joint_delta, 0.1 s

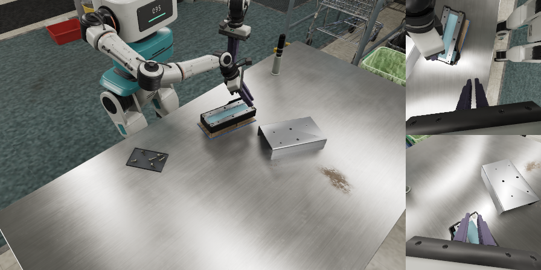R joints 76 8 -89 80 -122 59 -128, 564 104 866, 40 35 -85, 47 -87 -14, 22. L joints 73 46 -61 117 86 -109 -19, 400 201 968, 0 0 -100, -100 -7 0, 10. Torso joints 361. Base. Camera 1042 -913 1745, -41 58 -70, 81 59 1

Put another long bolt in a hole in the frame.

R520533518553518527526503 L500500500500500500500500 B500500500
